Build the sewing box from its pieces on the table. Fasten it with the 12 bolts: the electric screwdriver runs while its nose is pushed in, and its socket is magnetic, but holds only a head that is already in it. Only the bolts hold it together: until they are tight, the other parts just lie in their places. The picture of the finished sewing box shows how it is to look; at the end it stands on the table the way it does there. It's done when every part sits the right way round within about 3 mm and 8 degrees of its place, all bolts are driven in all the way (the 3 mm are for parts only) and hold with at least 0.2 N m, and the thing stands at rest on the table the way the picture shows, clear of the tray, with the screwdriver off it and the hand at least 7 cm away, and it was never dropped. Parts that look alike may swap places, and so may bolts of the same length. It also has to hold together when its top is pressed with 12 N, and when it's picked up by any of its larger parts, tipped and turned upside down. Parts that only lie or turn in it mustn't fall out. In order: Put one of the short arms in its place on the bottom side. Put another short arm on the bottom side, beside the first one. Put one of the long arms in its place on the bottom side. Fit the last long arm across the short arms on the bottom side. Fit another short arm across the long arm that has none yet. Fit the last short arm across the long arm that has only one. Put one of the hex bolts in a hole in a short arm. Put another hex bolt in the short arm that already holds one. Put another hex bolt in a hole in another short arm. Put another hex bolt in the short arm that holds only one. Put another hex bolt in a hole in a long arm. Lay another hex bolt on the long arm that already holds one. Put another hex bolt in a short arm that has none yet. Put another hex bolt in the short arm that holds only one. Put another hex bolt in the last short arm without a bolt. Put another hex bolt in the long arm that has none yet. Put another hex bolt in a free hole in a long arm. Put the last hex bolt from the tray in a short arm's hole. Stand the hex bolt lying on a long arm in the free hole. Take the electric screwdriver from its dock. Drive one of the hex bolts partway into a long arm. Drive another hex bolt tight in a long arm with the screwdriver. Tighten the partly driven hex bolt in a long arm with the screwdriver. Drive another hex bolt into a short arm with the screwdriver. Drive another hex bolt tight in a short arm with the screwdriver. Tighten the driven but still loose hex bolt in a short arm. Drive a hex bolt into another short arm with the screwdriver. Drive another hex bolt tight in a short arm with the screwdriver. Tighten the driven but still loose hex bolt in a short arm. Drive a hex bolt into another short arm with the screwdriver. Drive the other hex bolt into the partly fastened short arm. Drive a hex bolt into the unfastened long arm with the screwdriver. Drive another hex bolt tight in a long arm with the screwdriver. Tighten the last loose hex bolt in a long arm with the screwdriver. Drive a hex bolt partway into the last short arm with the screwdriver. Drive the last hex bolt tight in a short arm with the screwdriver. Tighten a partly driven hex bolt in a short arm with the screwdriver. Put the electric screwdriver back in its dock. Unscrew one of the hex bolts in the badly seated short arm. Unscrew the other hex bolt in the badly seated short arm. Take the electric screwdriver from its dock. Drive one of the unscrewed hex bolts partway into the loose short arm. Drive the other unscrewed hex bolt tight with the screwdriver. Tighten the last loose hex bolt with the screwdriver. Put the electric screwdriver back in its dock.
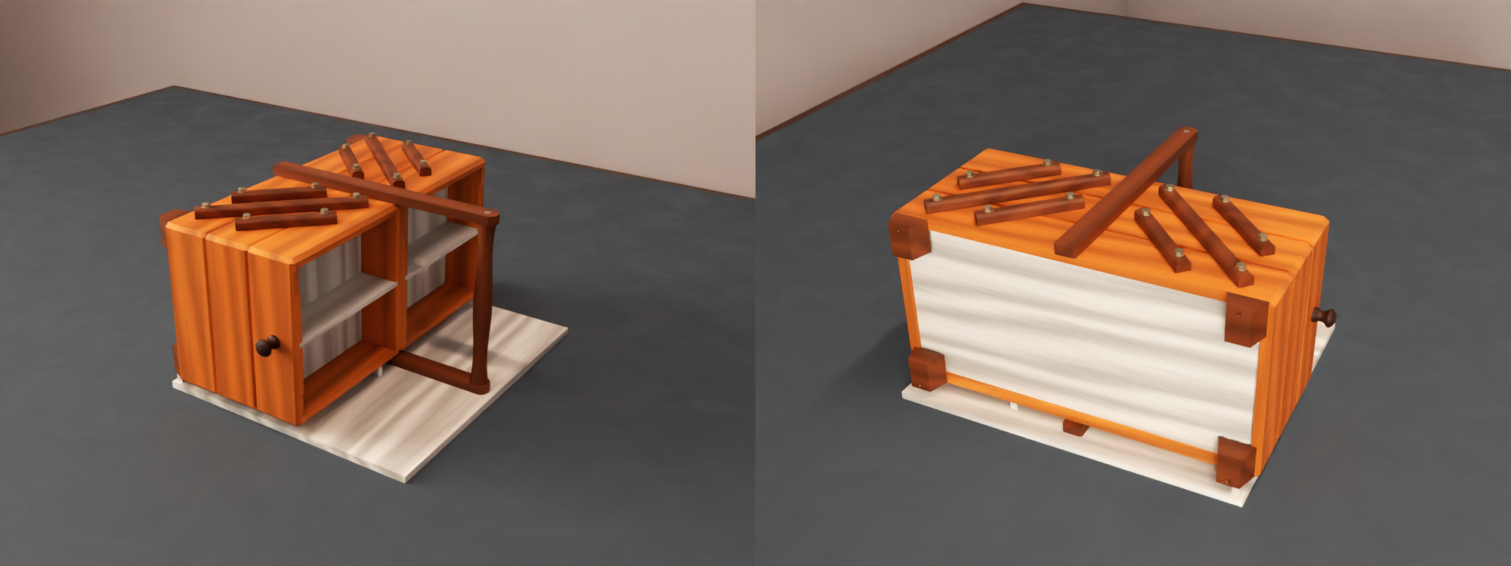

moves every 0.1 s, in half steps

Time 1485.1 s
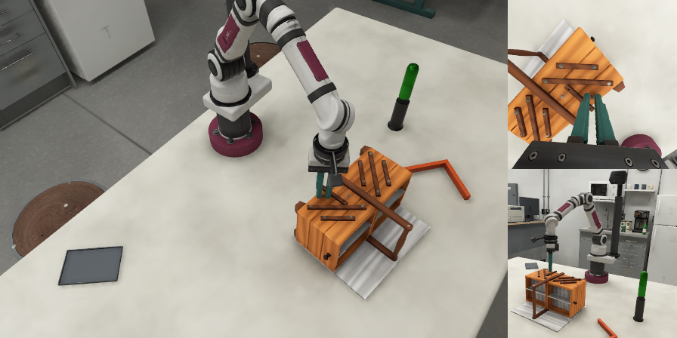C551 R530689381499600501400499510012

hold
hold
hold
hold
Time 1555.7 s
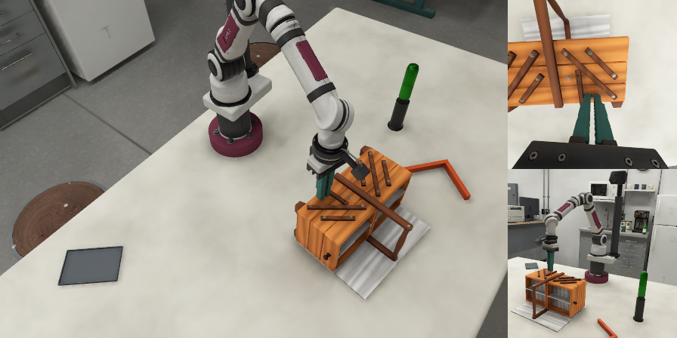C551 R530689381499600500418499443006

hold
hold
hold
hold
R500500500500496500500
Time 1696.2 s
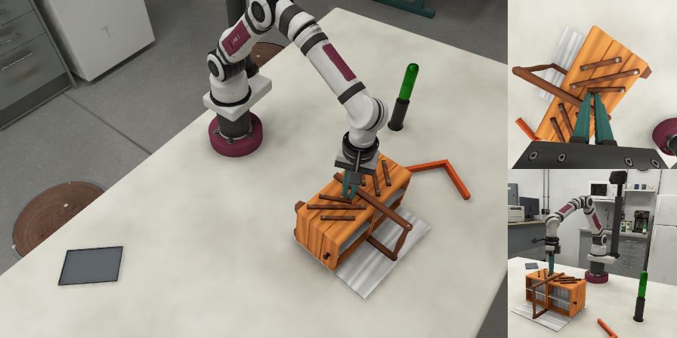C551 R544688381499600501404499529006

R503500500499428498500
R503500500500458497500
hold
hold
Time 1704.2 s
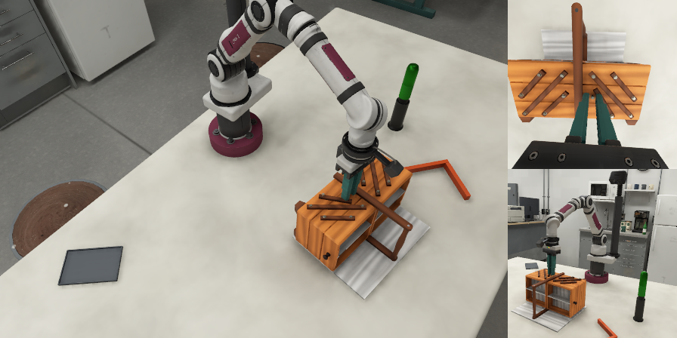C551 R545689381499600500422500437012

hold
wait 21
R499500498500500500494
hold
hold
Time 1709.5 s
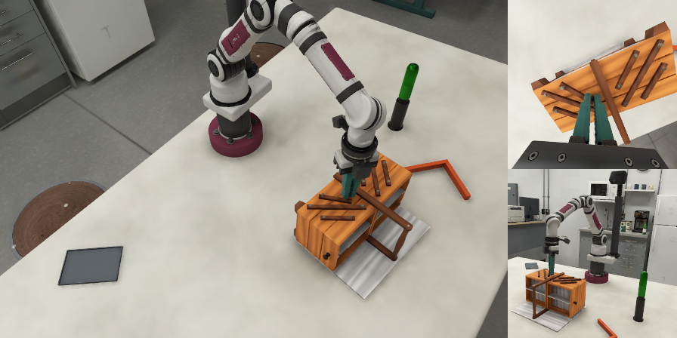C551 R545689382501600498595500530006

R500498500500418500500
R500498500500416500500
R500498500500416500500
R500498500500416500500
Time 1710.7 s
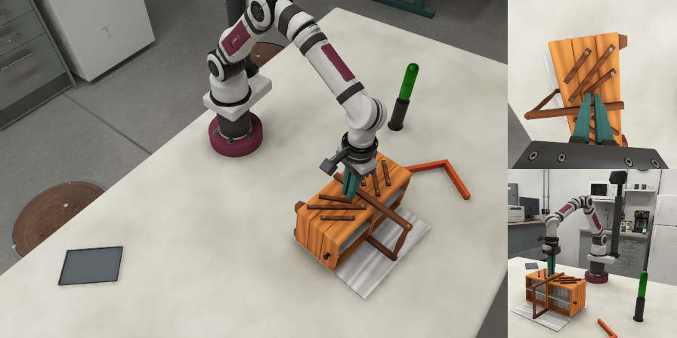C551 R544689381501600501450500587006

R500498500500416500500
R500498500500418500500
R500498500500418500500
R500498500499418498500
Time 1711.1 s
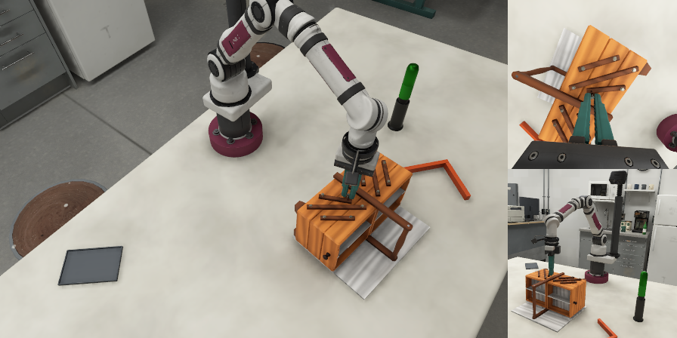C551 R544689381500600501406499534006

R500498500499418498500
R500498500500444500500
hold
R500498500500496500500
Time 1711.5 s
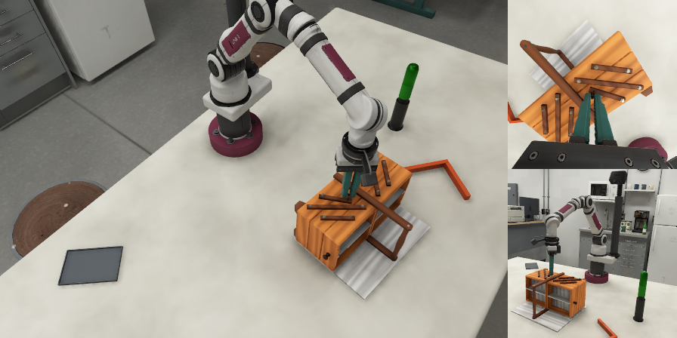C551 R544689381500600501400500502006

hold
hold
R500498500500502500506
hold
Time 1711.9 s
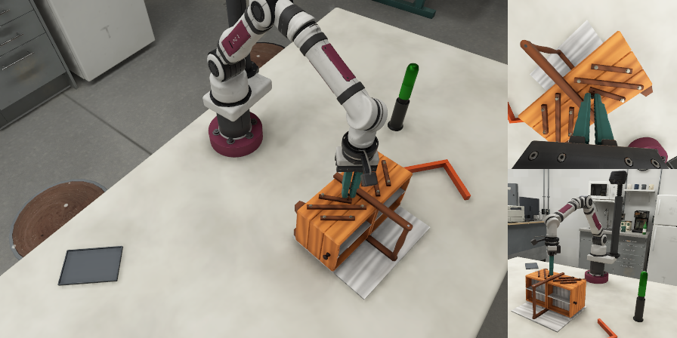C551 R544689381500600501400500503006

R500498500500500500500
hold
hold
hold
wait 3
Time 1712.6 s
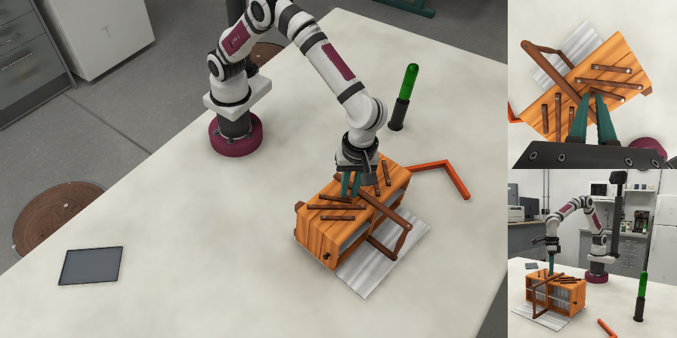C551 R544688381500600501400500503012

R500500500500504500500
R500500500500532500500
R502502499500562500500
R502502499500578500500
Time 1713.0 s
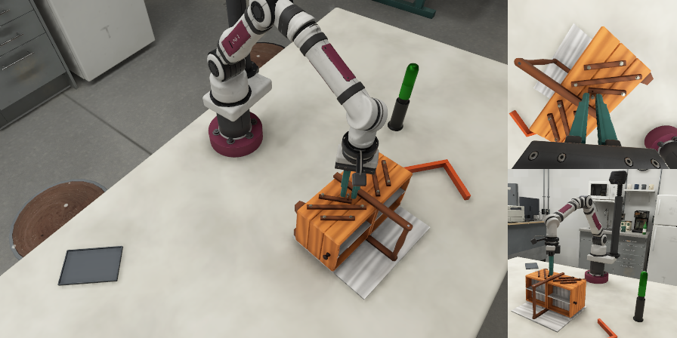C551 R544689381500600501406500533012

R500500500500584500500
R500498500500584500500
R500500500500582500500
R500500500500582500500
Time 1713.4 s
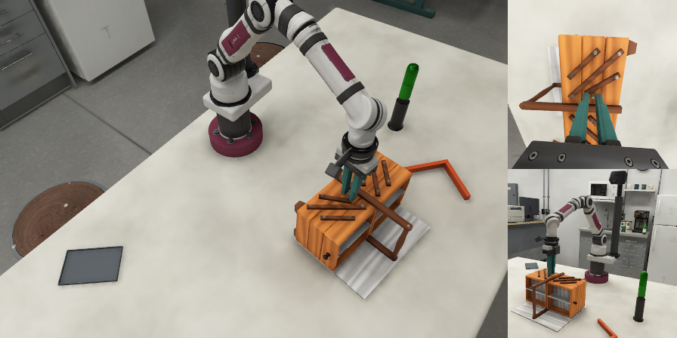C551 R544688381501600500442500582012

R498500501500584500500
R498500501500584500500
R500500500500582500500
R500500500500584500500
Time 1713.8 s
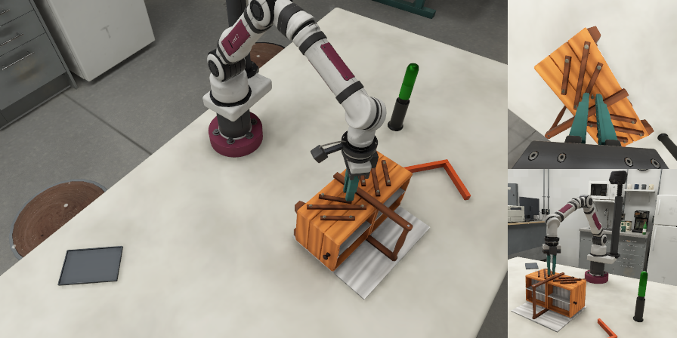C551 R544688381501600499501501600012

R500500500502584499500
R500500500502582499500
R499500498501582502500
R499500498501584502500
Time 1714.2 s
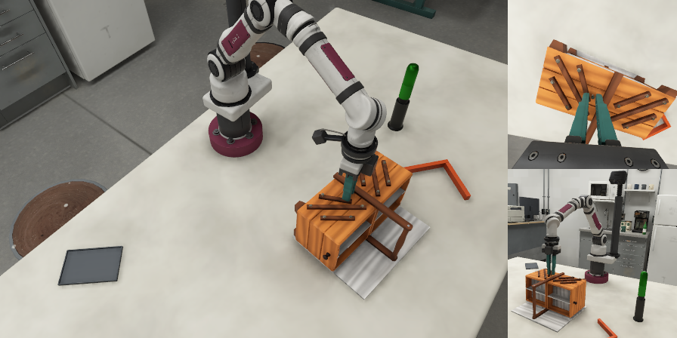C551 R544688381501600499559500581012

R500500500500584500500
R501502502500582500500
R501502502500582500500
R500500500500584500500
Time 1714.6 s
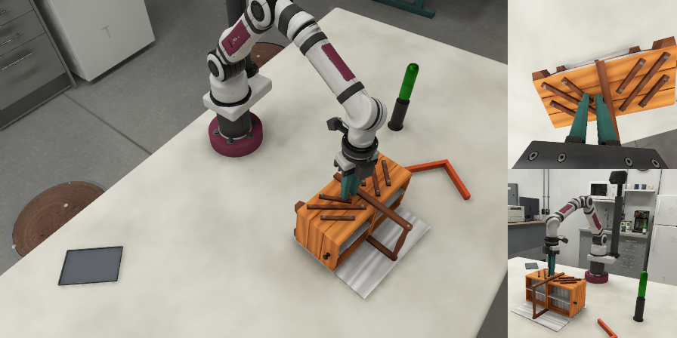C551 R545689382500600498595500532012

R500500500500584500500
R500500500500582500500
R500500500500582500500
R500500500499582498500
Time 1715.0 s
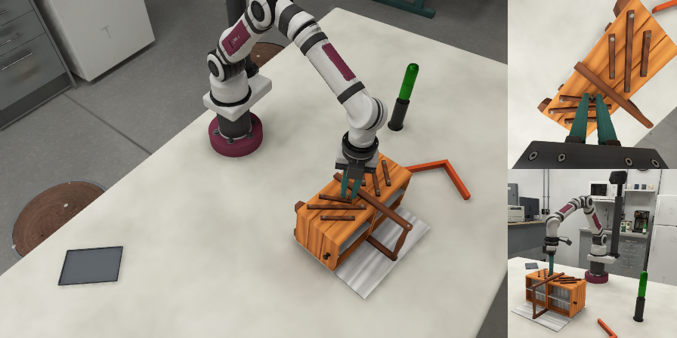C551 R545689381499600498596500471012

R498500501499584498500
R498498501500584500500
R500498500502582499500
R502500499500582500500
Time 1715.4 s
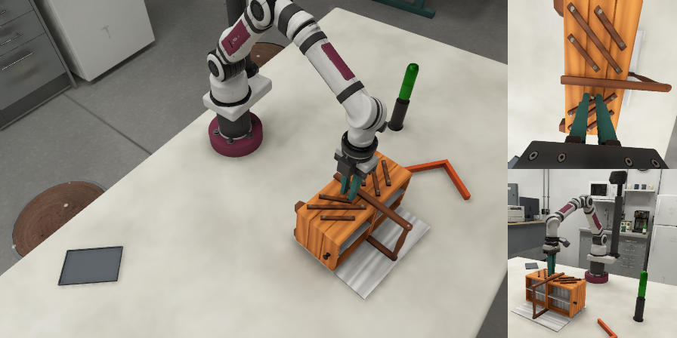C551 R545688381499600499561499421012

R500500500500582500500
R501500502500584500500
R501500502500584500500
R500500500500582500500
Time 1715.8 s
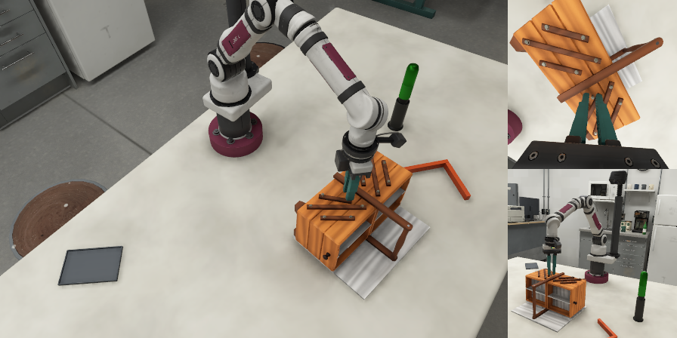C551 R545688381498600499503499400012

R500500500500582500500
R500500500500584500500
R500500500500584500500
R500500500500584500500
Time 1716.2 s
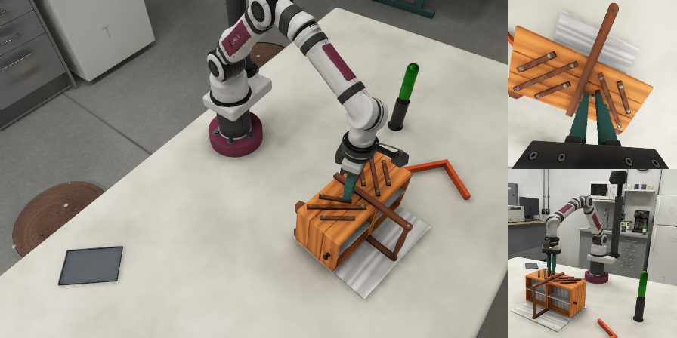C551 R545688381498600500444500417012

R499498498500580500500
R499498498500552500500
hold
hold
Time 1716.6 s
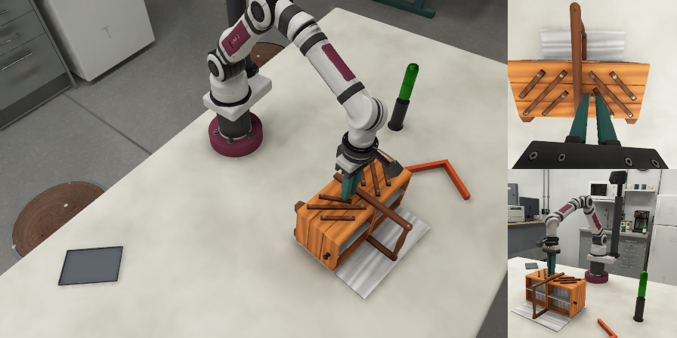C551 R545688381499600501422500438012

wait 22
R500502500
hold
hold
hold
hold
hold
hold
hold
hold
hold
hold
hold
hold
hold
hold
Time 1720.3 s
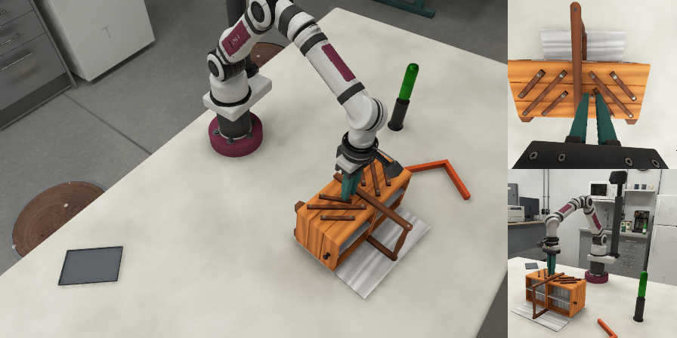C551 R545689381499600501422500437012

R500500500500502500494
hold
hold
R500500500500500500497
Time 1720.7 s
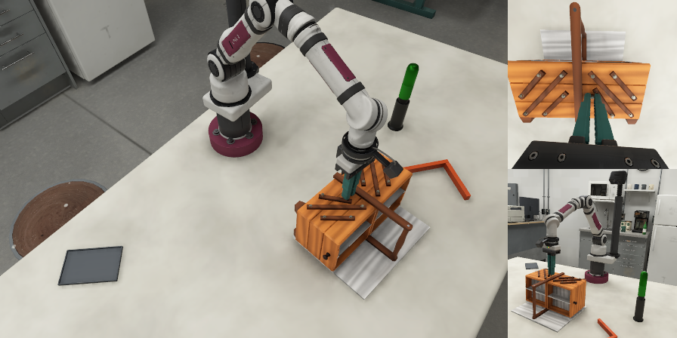C551 R545689381499600501421500438006

hold
hold
R500500500498498501504
hold
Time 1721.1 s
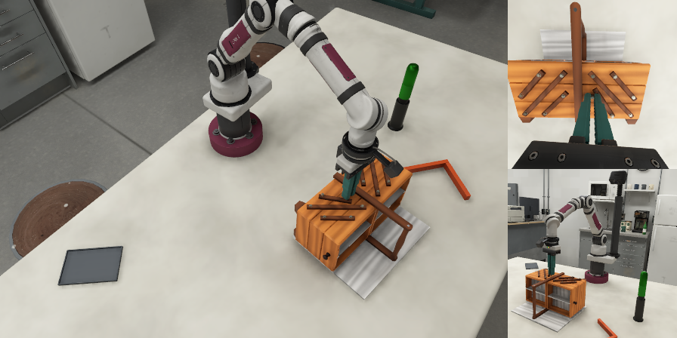C551 R545688381498600500422499438006

R500500500500500500500
hold
hold
hold
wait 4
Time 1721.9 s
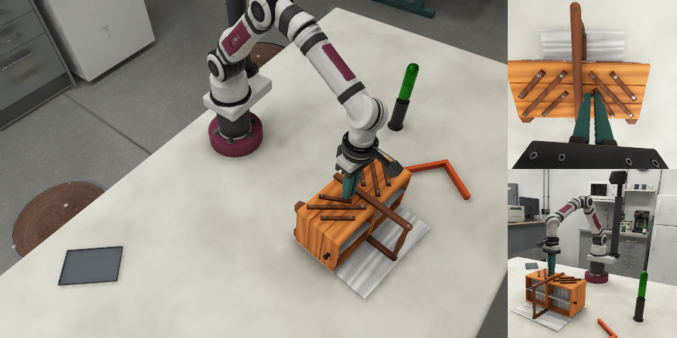C551 R545688381499600501422499438006

R500500500500498500500
R500500500500472500500
R500500500500440500500
R500500500500422500500
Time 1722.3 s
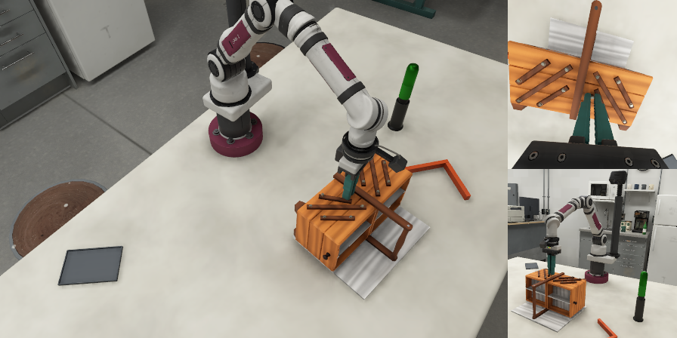C551 R545689381498600500443499418006

R500500500500416500500
R500500500500416500500
R500500500500418500500
R501500502500418500500
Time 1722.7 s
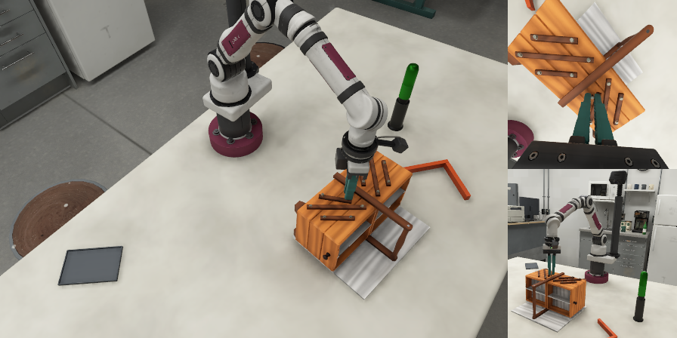C551 R545688381498600499501499400006

R501500502502416499500
R501500502502416499500
R500500500502416499500
R500500500500418500500
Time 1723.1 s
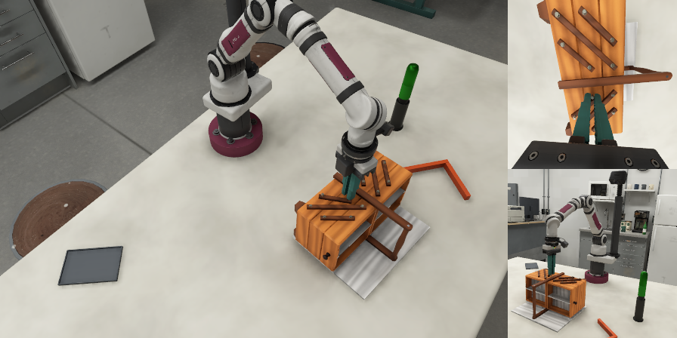C551 R545688381499600499560499420006

R500500500500418500500
R500500500500418500500
R502500499500416500500
R502500499500416500500
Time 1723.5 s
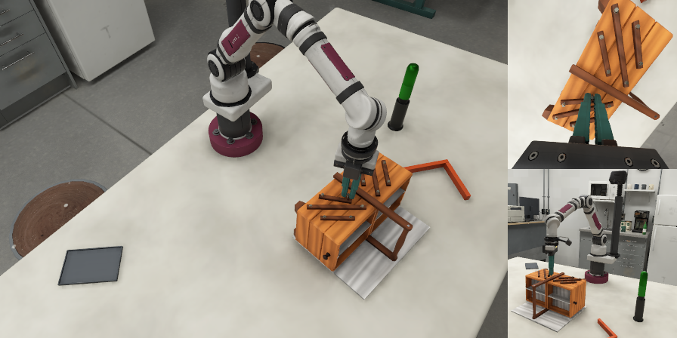C551 R545688381500600498595500469006

R500502500500418500500
R500502500500418500500
R502500499500416500500
R502500499500416500500
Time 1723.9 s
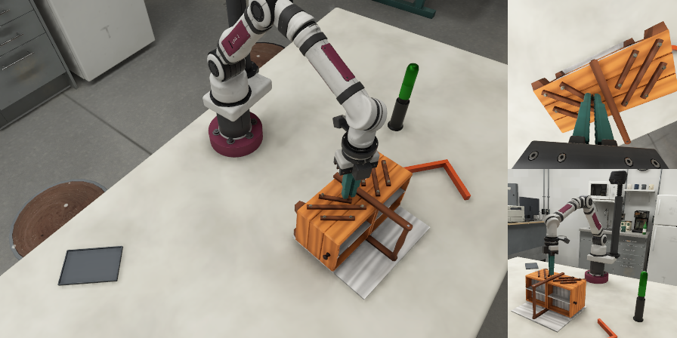C551 R545688382500600499595500530006

R500502500500416500500
R500502500499416498500
R500500500499418498500
R500500500498418501500
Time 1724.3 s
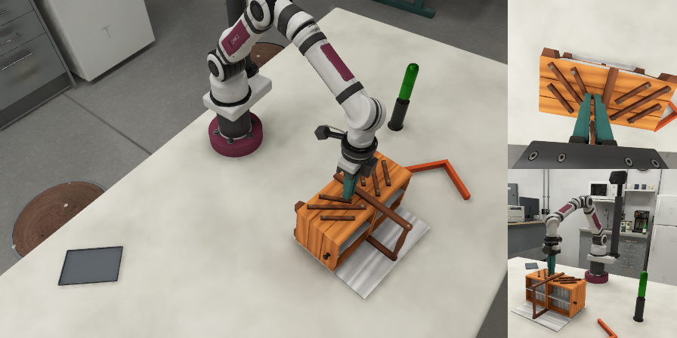C551 R544688382501600499560500580006

R501502502498416501500
R501502502500416500500
R500502500500418500500
R500502500500418500500
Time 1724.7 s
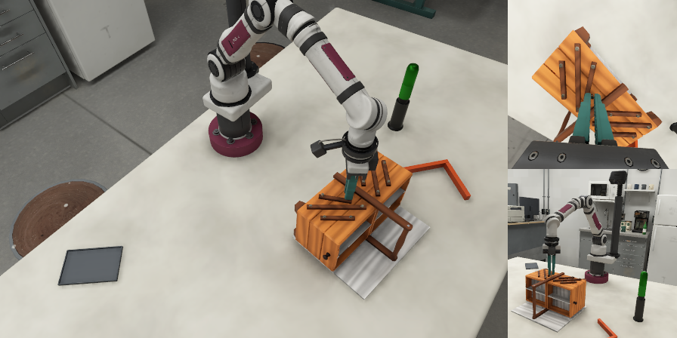C551 R544688382501600500510500599006

R500502500500416500500
R500502500500416500500
R500502500500418500500
R499502498500418500500
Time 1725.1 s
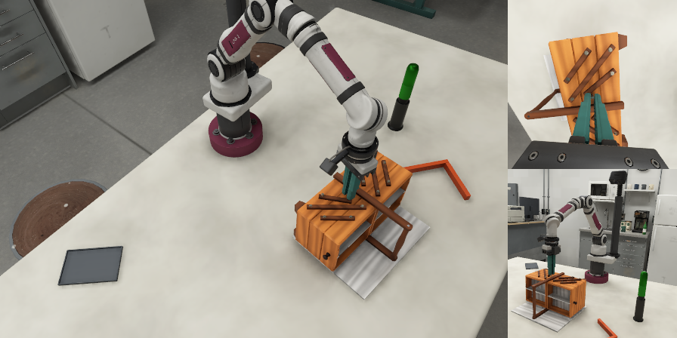C551 R544688381500600501444500583006

R499502498500416500500
R497502500500416500500
R497502500500418500500
R499502498500418500500
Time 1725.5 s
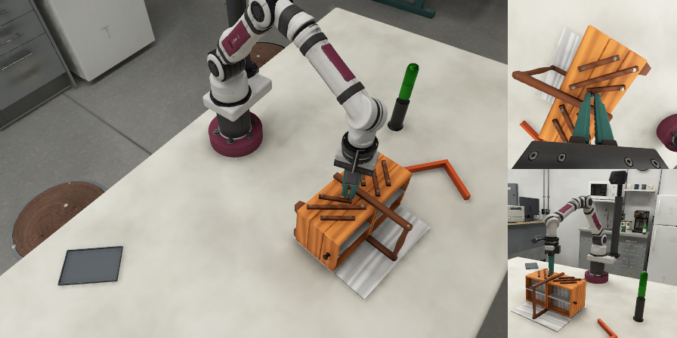C551 R544688381500600501406500534006

R499502498500418500500
R499502498500444500500
hold
R499502498497496500500
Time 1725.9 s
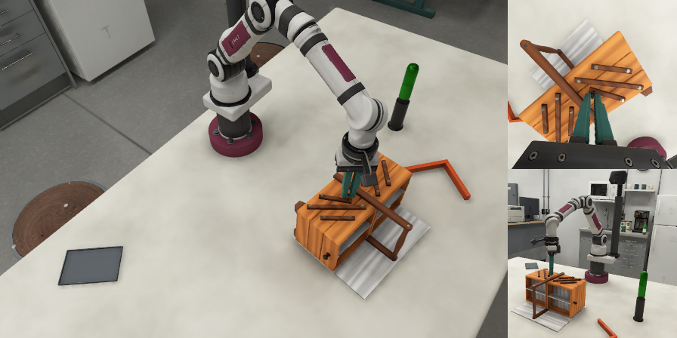C551 R544688381500600502400500502006

hold
hold
hold
R499502498500502500514
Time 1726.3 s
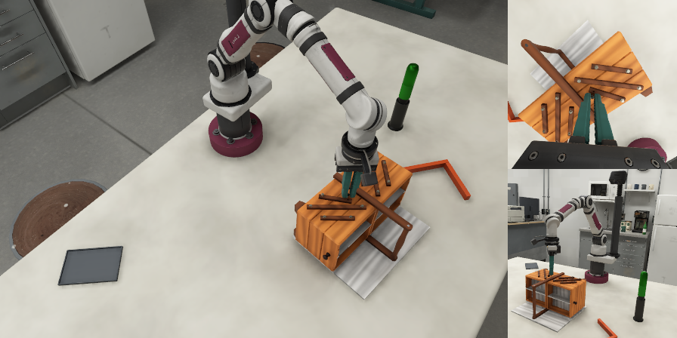C551 R544688381500600501400500502006

R499502498500502500506
hold
hold
hold
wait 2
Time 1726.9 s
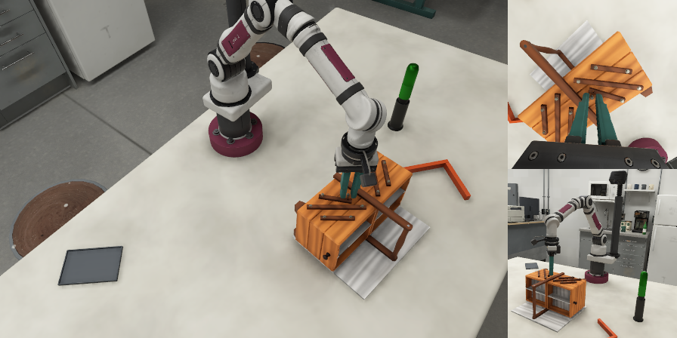C551 R544689380500600501400500502012

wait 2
R500500500500504500500
R500500500500530500500
R500498500500562500500
R500498500500580500500
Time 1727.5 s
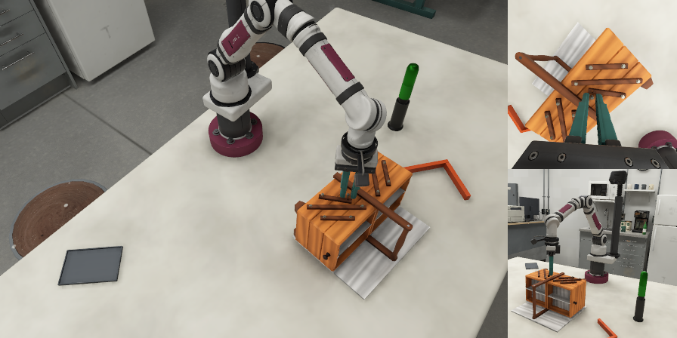C551 R544689381500600501403500525012

R500500500501584502500
R501500502501582502500
R501500502500582500500
R500500500500584500500
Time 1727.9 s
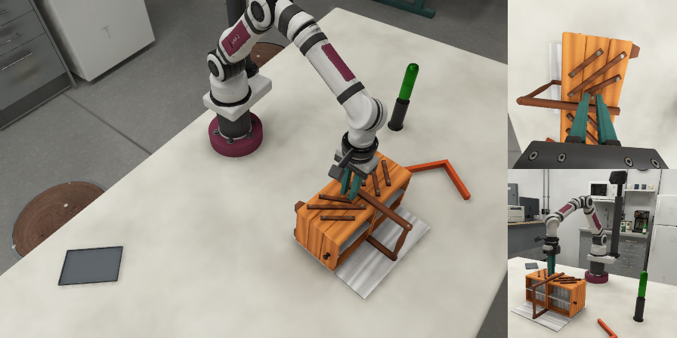C551 R544688381501600501436500577012

R500500500500584500500
R500500500500584500500
R500500500500582500500
R500500500500582500500
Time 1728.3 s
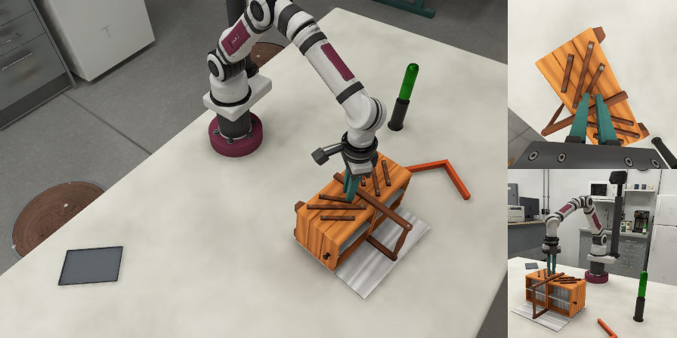C551 R544688381501600500493500600012

R501500502500582500500
R501500502500584500500
R500500500500584500500
R499500498502582499500
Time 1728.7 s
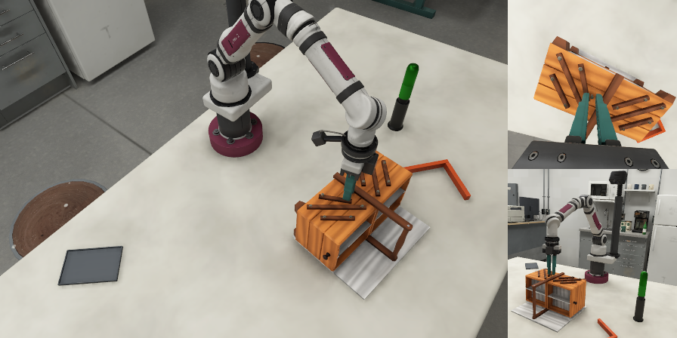C551 R544688382501600499552501585012

R500500500502584499500
R500500500501584502500
R502500499501582502500
R502500499500582500500
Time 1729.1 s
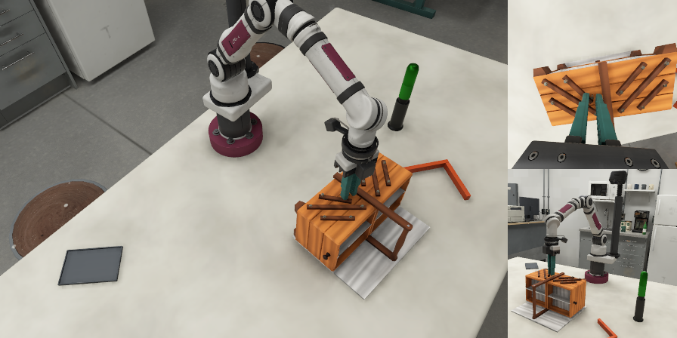C551 R545688382500600499589500546012

R499500498500582500500
R498500501500582500500
R500500500500584500500
R500500500500584500500
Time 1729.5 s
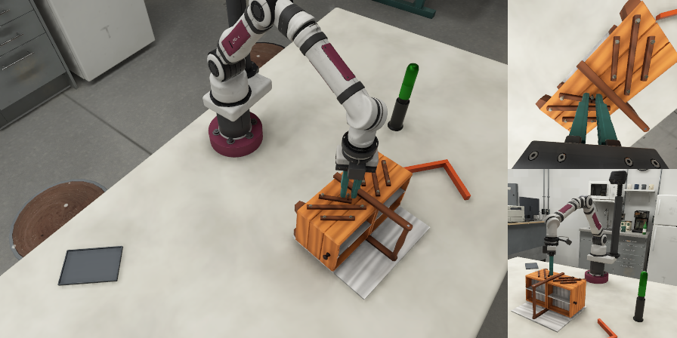C551 R545688381500600499598500478012

R500500500500584500500
R500500500500582500500
R500500500500582500500
R500500500500582500500
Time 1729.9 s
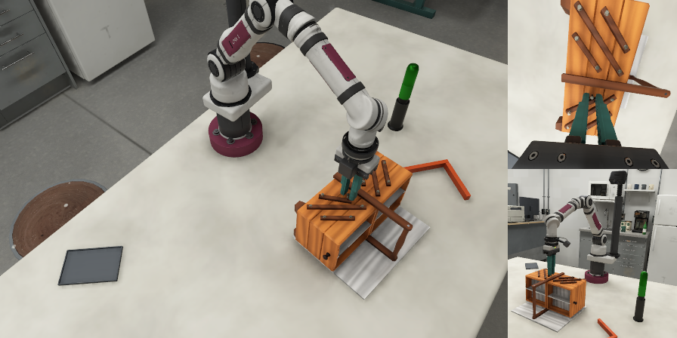C551 R545689381499600499567500426012

R501500502500584500500
R500500500500584500500
R500500500500582500500
R500500500500582500500
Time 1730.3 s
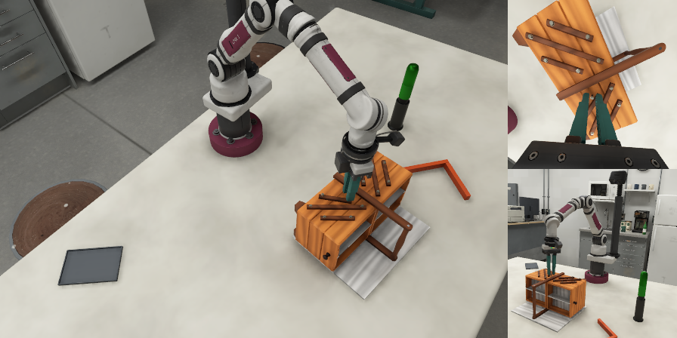C551 R545689381499600500511500401012

R500500500498582501500
R500500500498584501500
R500500500500584500500
R500500500500582500500
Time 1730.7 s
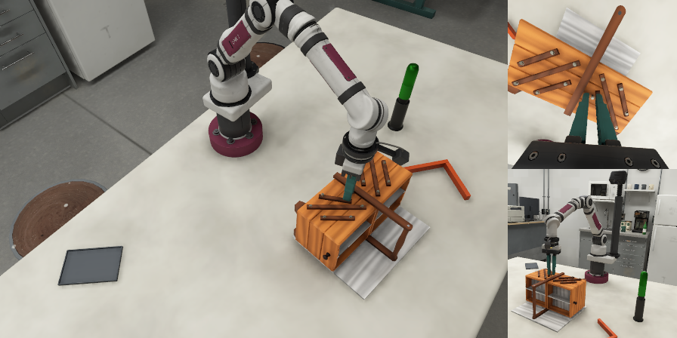C551 R545689381498600500458499409012

R500500500500578500500
R500498500500552500500
hold
R500500500500504500500
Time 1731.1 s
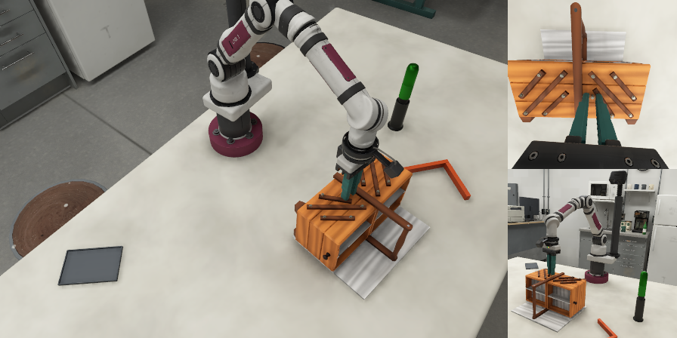C551 R545688381499600501422500438012

hold
hold
hold
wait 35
R500500500500500500494
